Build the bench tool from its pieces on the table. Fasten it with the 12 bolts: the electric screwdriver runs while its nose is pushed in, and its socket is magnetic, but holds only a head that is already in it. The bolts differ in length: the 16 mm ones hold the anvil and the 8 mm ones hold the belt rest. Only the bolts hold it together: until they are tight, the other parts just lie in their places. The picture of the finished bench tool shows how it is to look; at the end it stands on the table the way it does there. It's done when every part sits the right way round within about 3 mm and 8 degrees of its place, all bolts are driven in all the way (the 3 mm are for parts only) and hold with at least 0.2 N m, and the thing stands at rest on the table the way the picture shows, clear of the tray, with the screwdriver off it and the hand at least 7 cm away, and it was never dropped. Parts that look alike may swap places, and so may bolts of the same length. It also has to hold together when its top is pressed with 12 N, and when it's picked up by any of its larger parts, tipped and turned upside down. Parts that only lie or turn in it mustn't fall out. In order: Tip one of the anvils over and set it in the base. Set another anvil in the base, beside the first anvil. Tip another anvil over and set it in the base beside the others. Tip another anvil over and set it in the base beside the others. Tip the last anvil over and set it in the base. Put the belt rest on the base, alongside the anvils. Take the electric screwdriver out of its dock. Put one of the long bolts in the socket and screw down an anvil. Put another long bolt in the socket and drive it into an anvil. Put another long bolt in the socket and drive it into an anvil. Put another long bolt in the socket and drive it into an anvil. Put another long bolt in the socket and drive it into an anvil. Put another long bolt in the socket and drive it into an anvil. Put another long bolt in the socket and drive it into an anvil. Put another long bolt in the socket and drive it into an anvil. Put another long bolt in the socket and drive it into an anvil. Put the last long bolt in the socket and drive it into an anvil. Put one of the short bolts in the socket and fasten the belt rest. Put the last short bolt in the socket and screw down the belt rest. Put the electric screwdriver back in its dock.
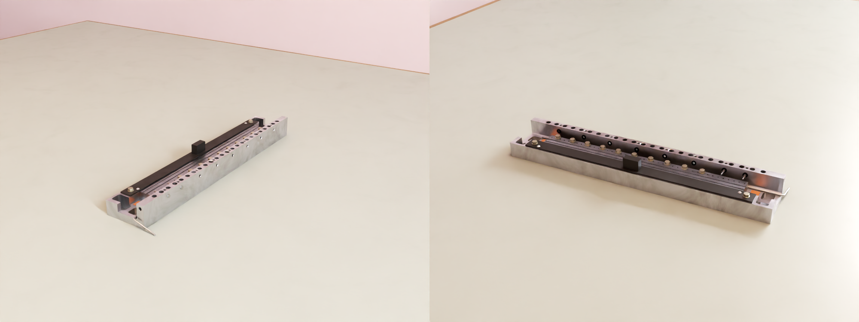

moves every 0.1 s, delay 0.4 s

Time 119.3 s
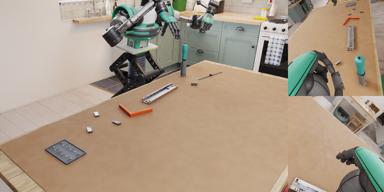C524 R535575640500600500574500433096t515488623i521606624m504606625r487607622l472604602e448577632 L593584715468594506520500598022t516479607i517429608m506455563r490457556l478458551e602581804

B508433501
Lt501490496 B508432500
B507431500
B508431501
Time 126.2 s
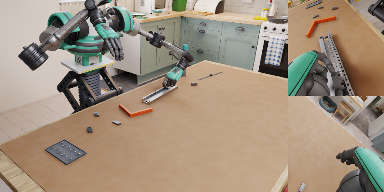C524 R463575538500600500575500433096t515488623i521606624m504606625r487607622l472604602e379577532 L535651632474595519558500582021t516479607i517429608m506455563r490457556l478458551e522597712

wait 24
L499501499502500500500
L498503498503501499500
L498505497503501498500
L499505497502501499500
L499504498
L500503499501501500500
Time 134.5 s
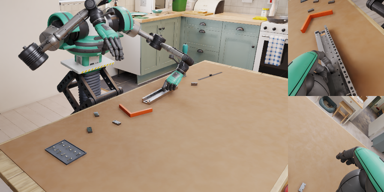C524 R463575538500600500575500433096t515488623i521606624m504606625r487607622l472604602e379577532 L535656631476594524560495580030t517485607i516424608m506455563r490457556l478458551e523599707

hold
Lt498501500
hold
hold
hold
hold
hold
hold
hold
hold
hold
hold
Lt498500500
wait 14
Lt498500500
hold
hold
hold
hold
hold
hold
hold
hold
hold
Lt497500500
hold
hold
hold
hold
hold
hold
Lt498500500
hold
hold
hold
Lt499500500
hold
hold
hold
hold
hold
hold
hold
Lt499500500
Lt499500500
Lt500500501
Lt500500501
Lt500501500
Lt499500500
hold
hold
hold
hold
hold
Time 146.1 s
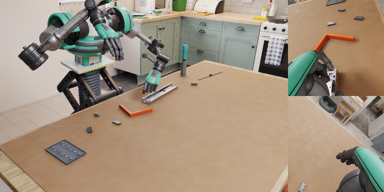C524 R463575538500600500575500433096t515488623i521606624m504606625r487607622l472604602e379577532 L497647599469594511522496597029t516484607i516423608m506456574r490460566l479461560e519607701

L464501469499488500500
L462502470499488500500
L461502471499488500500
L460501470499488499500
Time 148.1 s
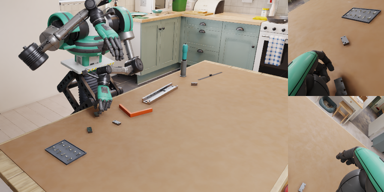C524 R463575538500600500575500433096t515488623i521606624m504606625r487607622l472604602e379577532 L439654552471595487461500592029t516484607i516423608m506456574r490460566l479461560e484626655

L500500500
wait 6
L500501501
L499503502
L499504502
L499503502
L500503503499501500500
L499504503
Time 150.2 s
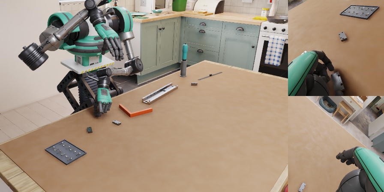C524 R463575538500600500575500433096t515488623i521606624m504606625r487607622l472604602e379577532 L439659554470595487462501592029t516484607i516423608m506456574r490460566l479461560e484627658

L500503500
L500503500
L500503500
L500500500
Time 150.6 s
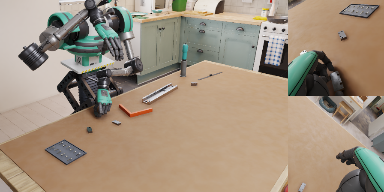C524 R463575538500600500575500433096t515488623i521606624m504606625r487607622l472604602e379577532 L439660554470595487462501592029t516484607i516423608m506456574r490460566l479461560e483628658

hold
hold
hold
hold
hold
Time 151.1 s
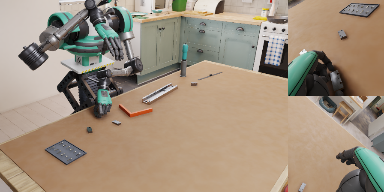C524 R463575538500600500575500433096t515488623i521606624m504606625r487607622l472604602e379577532 L439660554470595487462500592029t516483607i516423608m506456574r490460566l479461560e483628658

Lt500500499
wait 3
L499498501t500501500
L499496501t500499500i500502500
L500496500t500495500i500505500
Li500505500
L500499500t501496500i501505500
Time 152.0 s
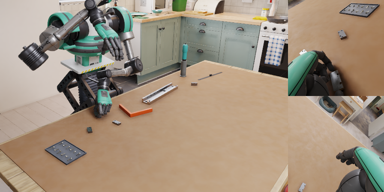C524 R463575538500600500575500433096t515488623i521606624m504606625r487607622l472604602e379577532 L438660554470595487462501592028t516483607i516423608m506456574r490460566l479461560e483628658

Lt501499500i501505500
Li500503499l500500499
Lt500498499i500503498m500500498r500500498l500500498
Lt500495498i501505498m500500497r500500497l500500497
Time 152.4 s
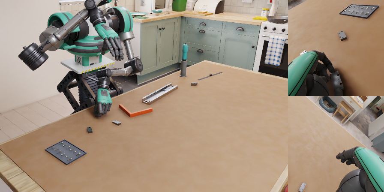C524 R463575538500600500575500433096t515488623i521606624m504606625r487607622l472604602e379577532 L438659554470595487462501592022t516479607i517428608m506456574r490460566l479461560e483628658

Lt500494498i501506498m500500497r500500497
Lt500494498i501507498m500500497r500500497l501500498
Lt500493498i501508498m500500497r500500497l501499498
Lm500500497l500499498
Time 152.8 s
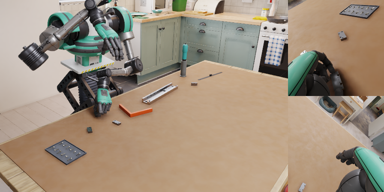C524 R463575538500600500575500433096t515488623i521606624m504606625r487607622l472604602e379577532 L438659554470595487462501592021t517479607i517429608m506456572r490460564l479461558e483628658

Lt500492497i501509497m500500497r500499498l500500498
Lt500491497m500500497r500499498l500500498
Lt500490497i502510496m500500497r500499498l500499498
Li502511496r499499498
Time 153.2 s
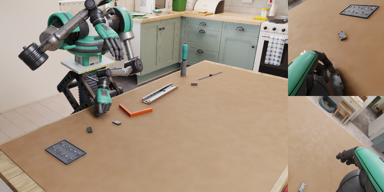C524 R463575538500600500575500433096t515488623i521606624m504606625r487607622l472604602e379577532 L438659554470595487462501592021t517479607i517429608m506456568r490460560l479460555e483628658

Lm500499498r499499498l500499498
hold
Lr500499498
Lm500500499
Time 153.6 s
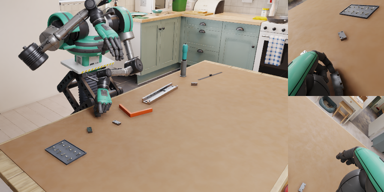C524 R463575538500600500575500433096t515488623i521606624m504606625r487607622l472604602e379577532 L438659554470595487462501592021t517479607i517429608m506456564r490458557l478459552e483628658

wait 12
L500493501
L501481502
L511477508500504500500
L526483519500509500500
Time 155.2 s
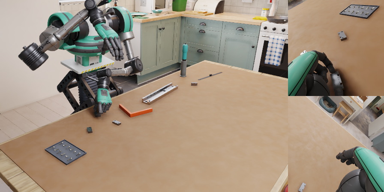C524 R463575538500600500575500433096t515488623i521606624m504606625r487607622l472604602e379577532 L438659554470595487462500592022t517479607i517429608m506455563r490457556l478459551e483628658

L538491528500512501500
L542495530500513501500e541491533
L542496530500514500500
L541496530500514500500
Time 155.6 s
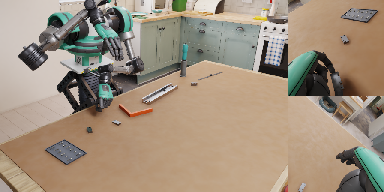C524 R463575538500600500575500433096t515488623i521606624m504606625r487607622l472604602e379577532 L446651560469595490470501595022t517479607i517429608m506455563r490457556l478459551e489627661

L541497530501513500500
L542499531501513500500
L542499530500514501500
L541499530500514501500
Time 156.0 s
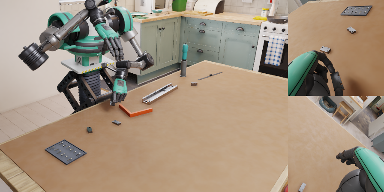C524 R463575538500600500575500433096t515488623i521606624m504606625r487607622l472604602e379577532 L461650571468595495487501599022t517479607i517429608m506455563r490457556l478459551e505622676

L540499530500514500500
L540498530500513500500
L541497531501513501500
L541496530501514501500
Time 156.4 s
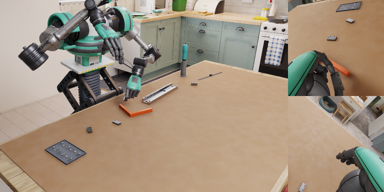C524 R463575538500600500575500433096t515488623i521606624m504606625r487607622l472604602e379577532 L479650585468595502506501600022t517479607i517429608m506455563r490457556l478459551e516613690

L541497530500514500500
L541498531500513500500
L541498532501513500500t500489496
L541498532501514500500
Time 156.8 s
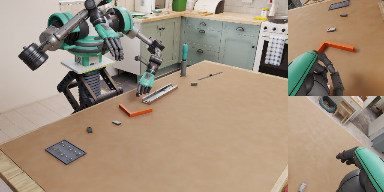C524 R463575538500600500575500433096t515488623i521606624m504606625r487607622l472604602e379577532 L498648600469595509529501596022t517479607i517429608m506455563r490457556l478459551e521605701

L541498531501513500500
L540499529501513500500
L531504523500510500500
L518510514500506500500
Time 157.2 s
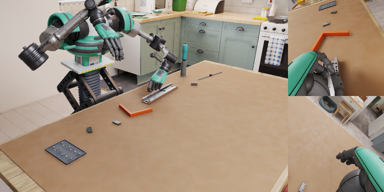C524 R463575538500600500575500433096t515488623i521606624m504606625r487607622l472604602e379577532 L514648612471595514545501589022t517479607i517429608m506455563r490457556l478459551e523599707

L507511507501503500500e501499498
hold
hold
hold
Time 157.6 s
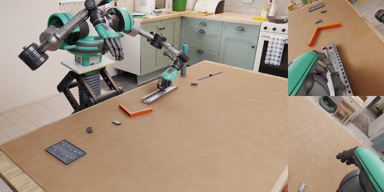C524 R463575538500600500575500433096t515488623i521606624m504606625r487607622l472604602e379577532 L527650623473595518558501582022t517479607i517429608m506455563r490457556l478459551e524597708

hold
hold
hold
hold
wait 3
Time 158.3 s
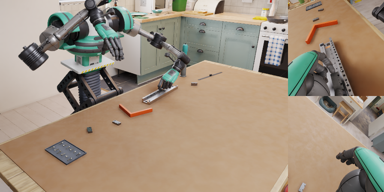C524 R463575538500600500575500433096t515488623i521606624m504606625r487607622l472604602e379577532 L527651623473595519558500581022t517479607i517429608m506455563r490457556l478459551e524597707

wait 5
Li501510497
hold
hold
Li502511496
hold
hold
hold
hold
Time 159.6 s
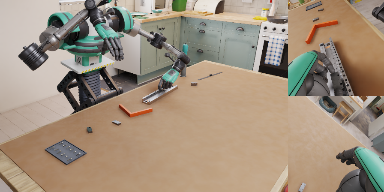C524 R463575538500600500575500433096t515488623i521606624m504606625r487607622l472604602e379577532 L527651623473595519558500581021t517478607i517429609m506455563r490457556l478459551e524597707

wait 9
Li502511495
hold
hold
Lt500490497
hold
hold
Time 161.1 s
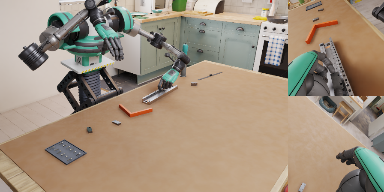C524 R463575538500600500575500433096t515488623i521606624m504606625r487607622l472604602e379577532 L527651623473595519558500581021t516478607i517429609m506455563r490457556l478459551e524597707

hold
hold
L500502500501500499500
L500504500501501498500
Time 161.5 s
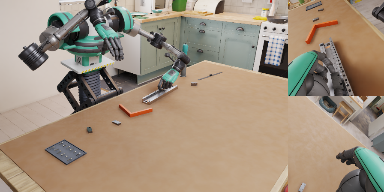C524 R463575538500600500575500433096t515488623i521606624m504606625r487607622l472604602e379577532 L527651623473595519558500581021t516478607i517429609m506455563r490457556l478459551e524597707

L500505500501501497500
L501505501t501490497
L501504501501500499500
L500503500
L500503499
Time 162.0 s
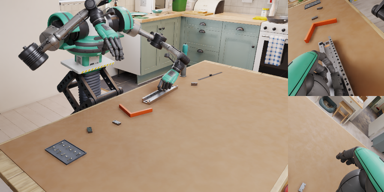C524 R463575538500600500575500433096t515488623i521606624m504606625r487607622l472604602e379577532 L527653623477595520559497581021t516478607i517429609m506455563r490457556l478459551e524597707

L500503500
L500503500
L501502500
L501502500
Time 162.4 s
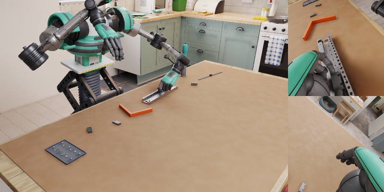C524 R463575538500600500575500433096t515488623i521606624m504606625r487607622l472604602e379577532 L528654623477595521559496581021t517479607i517429609m506455563r490457556l478459551e524598706

L501503500
L501503500
L501503500
L500499500
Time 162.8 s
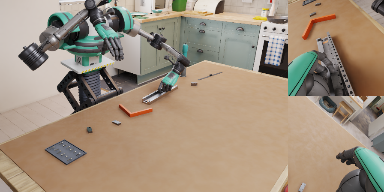C524 R463575538500600500575500433096t515488623i521606624m504606625r487607622l472604602e379577532 L528656623477595521559496581021t517479607i517429608m506455563r490457556l478459551e524598706

hold
hold
hold
hold
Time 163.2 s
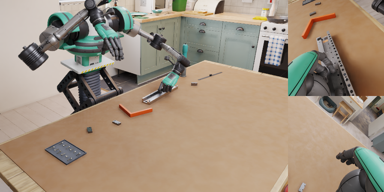C524 R463575538500600500575500433096t515488623i521606624m504606625r487607622l472604602e379577532 L528656623477595521559496581021t517479607i517429608m506455563r490457556l478459551e524598706

hold
L500500500
hold
hold
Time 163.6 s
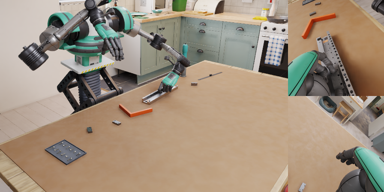C524 R463575538500600500575500433096t515488623i521606624m504606625r487607622l472604602e379577532 L528656623477595521559496581021t517479607i517429608m506455563r490457556l478459551e524598706

Lt501491497i501509497
Lt500496499i500504499
Lt500501500i500499500
hold
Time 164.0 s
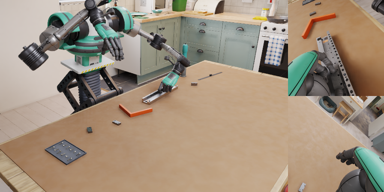C524 R463575538500600500575500433096t515488623i521606624m504606625r487607622l472604602e379577532 L528656623477595521559496581021t517479607i517429608m506455563r490457556l478459551e524598706

Lt500502500i500498500
Lt500503500i500497500
Lt498504500i499496500
Lt499504500i499496499m500501505r500500503l500500503
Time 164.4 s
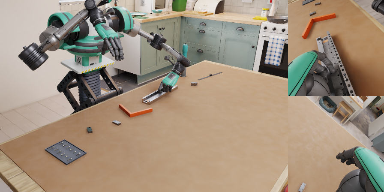C524 R463575538500600500575500433096t515488623i521606624m504606625r487607622l472604602e379577532 L528656623477595521559496581022t517479607i517429608m506455563r490457556l478459551e524598706

Lt499502500m500502507r500501504l500501503
Lm500501507r500502507l501502506
Lm500500506r500501504l500501503
Lm500499504r500499503l500500503
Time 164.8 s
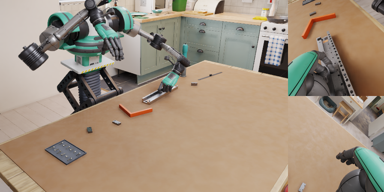C524 R463575538500600500575500433096t515488623i521606624m504606625r487607622l472604602e379577532 L528656623477595521559496581028t516483607i517424608m506456564r490457557l478459552e524598706

Lr500500502l500500502
Lm500500501r500500502
Lm500500501
Lr500501501l500500501
